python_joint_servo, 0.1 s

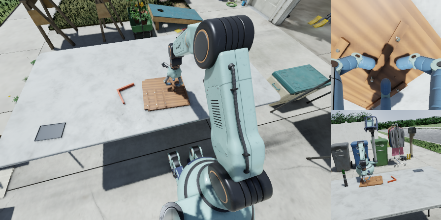R joints -1 37 83 1 49 83, 552 9 41, 0 0 -100, 13 -99 0, 39, tips 0 -28 133, 24 14 133, -24 14 133. Torso joints 180. Base. Head -14 62. Camera 40 194 650, 46 -11 -88, -24 -97 0
arm.servo_j([-0.011, 0.646, 1.446, 0.010, 0.856, 1.447])
arm.gripper.move(0.039)
arm.move_thumb(0.000, -0.028, 0.133)
arm.move_index(0.024, 0.014, 0.133)
arm.move_middle(-0.024, 0.014, 0.133)
torso.move(0.180)
base.move(0.000, 0.000, 0.000)
head.move(-0.245, 1.081)

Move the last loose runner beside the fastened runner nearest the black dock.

arm.servo_j([-0.013, 0.677, 1.454, 0.010, 0.816, 1.438])
arm.gripper.move(0.040)
arm.move_middle(-0.025, 0.014, 0.133)
head.move(-0.247, 1.079)
